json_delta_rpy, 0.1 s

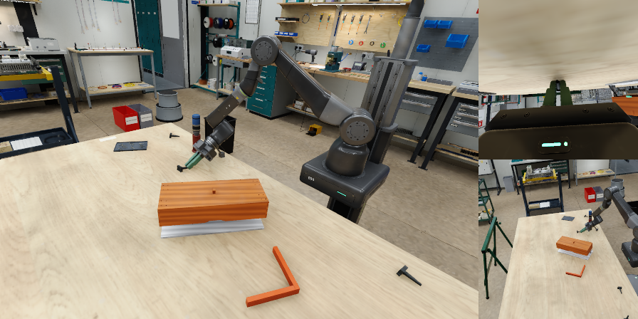R 474 -492 15, 82 -9 -57, 11 99 0, 7. Base. Camera 979 291 552, -64 -61 -48, -72 69 7

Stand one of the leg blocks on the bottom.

{"arm": {"position": {"x": -0.3, "y": 1.4, "z": 3.7}, "rotation": {"roll": -0.5, "pitch": 0.1, "yaw": 0.7}, "grip": 0.00}}
